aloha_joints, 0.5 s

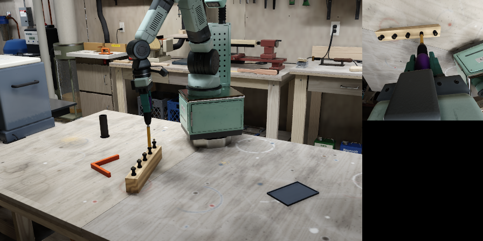R joints 38 19 -22 128 18 40 35, 204 -311 251, 3 10 -99, -95 31 0, 35. Camera 1541 -449 627, -93 19 -31, 21 98 -3
[0.659, 0.323, -0.386, 2.233, 0.313, 0.698, 0.606, 0.37]

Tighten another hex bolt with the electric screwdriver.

[0.664, 0.338, -0.382, 2.233, 0.320, 0.692, 0.599, 0.00]
